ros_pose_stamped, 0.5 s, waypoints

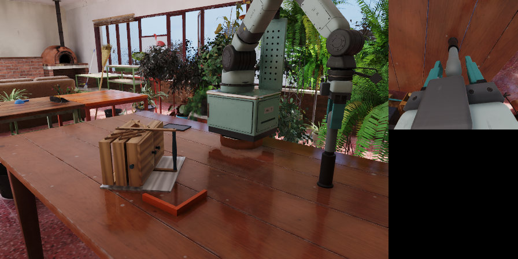R 178 437 965, 0 -1 -100, -89 -46 0, 58. Camera 1039 683 1165, -70 -66 -27, -68 73 -1
pose: {position: {x: 0.1780, y: 0.4368, z: 0.9650}, orientation: {x: 0.856, y: -0.517, z: 0.004, w: 0.005}}
gripper: {position: 0.0576}

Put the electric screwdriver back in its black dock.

pose: {position: {x: 0.1776, y: 0.4366, z: 1.0403}, orientation: {x: 0.856, y: -0.517, z: 0.005, w: 0.005}}
